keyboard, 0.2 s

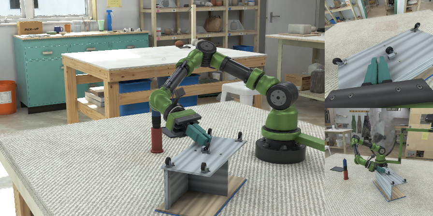R 115 398 1272, 60 39 -70, -76 0 -66, 6. Camera 540, 0 23 97, 100 2 0

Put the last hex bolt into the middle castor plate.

> r3 x6
